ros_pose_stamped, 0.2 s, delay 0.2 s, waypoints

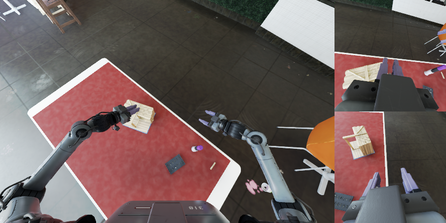R 448 -243 361, 58 52 -63, 77 -61 20, 60. L 481 189 422, 60 -60 -53, -71 -71 0, 17. Base. Head 0 69. Camera 216 0 1048, 36 0 -93, 0 -100 0
right_pose: {position: {x: 0.4482, y: -0.2426, z: 0.3607}, orientation: {x: -0.794, y: -0.431, z: -0.417, w: 0.099}}
right_gripper: {position: 0.0601}
left_pose: {position: {x: 0.4809, y: 0.1893, z: 0.4220}, orientation: {x: 0.808, y: -0.334, z: 0.447, w: 0.187}}
left_gripper: {position: 0.0171}
base: {forward: 0.0000, left: 0.0000, turn_left: 0.000}
head: {pan: -0.001, tilt: 1.200}

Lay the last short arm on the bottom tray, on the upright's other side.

right_pose: {position: {x: 0.4234, y: -0.2743, z: 0.3223}, orientation: {x: -0.778, y: -0.494, z: -0.385, w: 0.049}}
left_pose: {position: {x: 0.4808, y: 0.1884, z: 0.4225}, orientation: {x: 0.806, y: -0.337, z: 0.449, w: 0.187}}
base: {forward: 0.0002, left: 0.0002, turn_left: 0.000}
head: {pan: 0.001, tilt: 1.199}
